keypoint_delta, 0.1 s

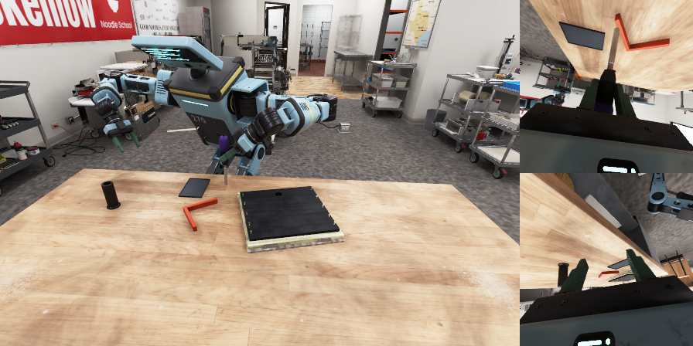R -601 480 1148, 51 79 -35, 56 0 83, 70. L -121 392 862, -77 64 8, -10 -1 -99, 30. Base. Camera 594, 0 47 88, 100 -1 0

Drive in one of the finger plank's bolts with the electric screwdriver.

R500500500500500500500500500 L536516504504501527497500468 B500500500
